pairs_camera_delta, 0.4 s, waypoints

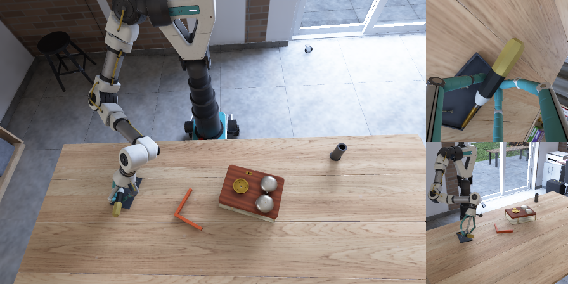R -412 240 1059, -44 65 62, -89 -25 -38, 17, tips 0 -27 199, 5 7 195, -6 7 196. Base. Camera 1808, -9 -49 -86

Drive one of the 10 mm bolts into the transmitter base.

position x=-1 y=+1 z=+1 rotation rx=+1.5 ry=+8.3 rz=-9.2 grip=+2 thumb thumb_x=+0 thumb_y=+40 thumb_z=-16 index index_x=-7 index_y=-25 index_z=-8 middle middle_x=+7 middle_y=-24 middle_z=-7 | base forward=+0 left=+0 turn_left=+0.0
